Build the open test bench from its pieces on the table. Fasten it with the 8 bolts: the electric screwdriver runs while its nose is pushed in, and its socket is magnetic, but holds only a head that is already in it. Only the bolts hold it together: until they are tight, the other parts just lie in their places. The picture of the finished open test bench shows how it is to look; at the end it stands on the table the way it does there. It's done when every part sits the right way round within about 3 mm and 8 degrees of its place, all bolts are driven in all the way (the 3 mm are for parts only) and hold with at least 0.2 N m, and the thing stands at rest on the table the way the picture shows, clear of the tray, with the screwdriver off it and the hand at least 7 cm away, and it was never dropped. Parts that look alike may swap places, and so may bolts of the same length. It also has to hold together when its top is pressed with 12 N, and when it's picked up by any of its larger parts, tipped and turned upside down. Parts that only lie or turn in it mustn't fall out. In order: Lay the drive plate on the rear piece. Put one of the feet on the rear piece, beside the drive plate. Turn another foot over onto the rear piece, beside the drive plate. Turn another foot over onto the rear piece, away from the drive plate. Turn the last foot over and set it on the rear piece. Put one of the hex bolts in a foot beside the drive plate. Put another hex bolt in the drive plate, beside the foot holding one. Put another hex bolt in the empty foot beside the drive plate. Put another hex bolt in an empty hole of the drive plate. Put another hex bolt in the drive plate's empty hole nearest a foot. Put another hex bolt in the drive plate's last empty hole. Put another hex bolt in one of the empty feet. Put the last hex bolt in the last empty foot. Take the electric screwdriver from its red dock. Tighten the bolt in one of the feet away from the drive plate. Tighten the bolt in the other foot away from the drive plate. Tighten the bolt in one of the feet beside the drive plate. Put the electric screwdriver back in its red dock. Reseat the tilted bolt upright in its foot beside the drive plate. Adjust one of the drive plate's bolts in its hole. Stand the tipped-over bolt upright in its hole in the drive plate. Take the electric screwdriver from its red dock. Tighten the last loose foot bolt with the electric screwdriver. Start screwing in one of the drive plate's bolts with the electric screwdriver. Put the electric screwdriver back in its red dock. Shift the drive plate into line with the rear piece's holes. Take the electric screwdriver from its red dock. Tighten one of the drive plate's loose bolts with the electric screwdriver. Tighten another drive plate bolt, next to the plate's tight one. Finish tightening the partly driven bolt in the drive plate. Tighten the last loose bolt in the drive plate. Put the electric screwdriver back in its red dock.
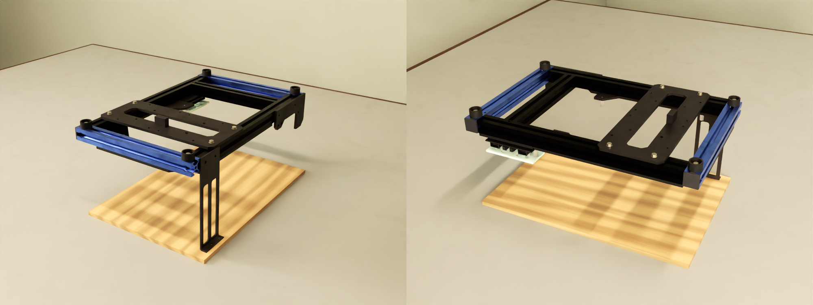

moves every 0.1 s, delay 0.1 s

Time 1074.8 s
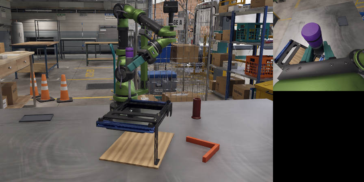C513 R493538524422556474470503596035e485476587

hold
hold
hold
hold
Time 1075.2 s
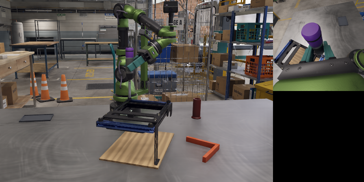C513 R493538524422556474470503595035e485476587

hold
hold
hold
hold
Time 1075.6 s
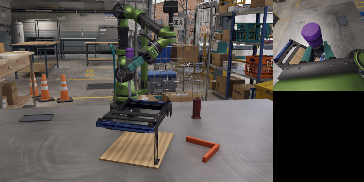C513 R493539524422556474470503595035e485476587

R500503501
hold
hold
hold
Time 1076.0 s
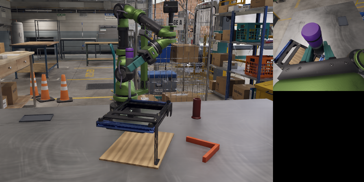C513 R493539524422556474470503595035e485476587

hold
hold
hold
hold
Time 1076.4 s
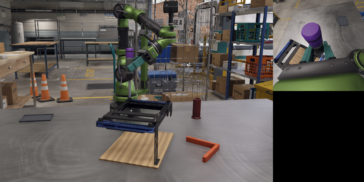C513 R493539524422556474470503595035e485476587

hold
hold
hold
hold
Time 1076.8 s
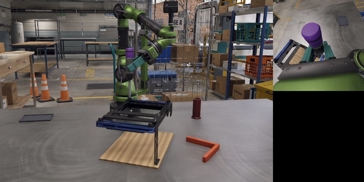C513 R493539524422556474470503595035e485476587

R500503501
hold
hold
hold
